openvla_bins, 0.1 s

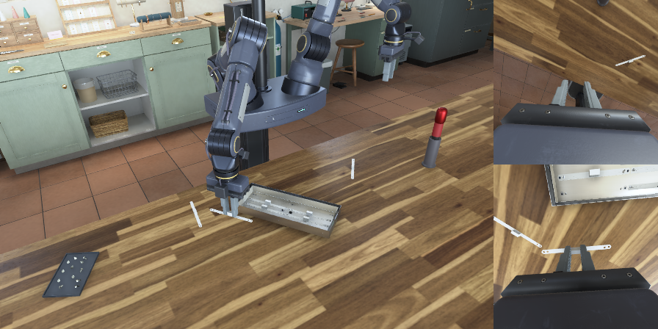R -47 134 1036, 6 85 53, 89 20 -41, 17. L 537 -335 1365, 5 85 53, -65 43 -63, 30. Base. Camera 742, -6 -85 -53

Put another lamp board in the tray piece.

128 128 128 128 128 128 32 128 128 128 128 128 128 70 126 146 128
